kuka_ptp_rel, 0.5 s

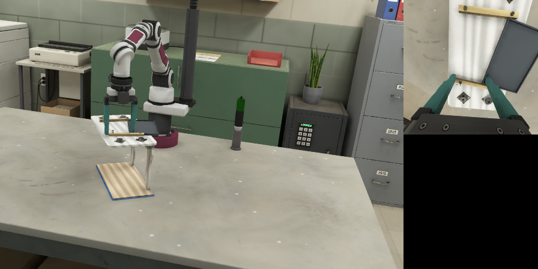R joints 0 40 66 -25 87 -60, 495 1 206, 0 0 -100, -57 82 0, 72. Camera 1778 473 669, -94 -15 -32, -19 98 9

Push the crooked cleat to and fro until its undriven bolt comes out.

GRIP(60.0)
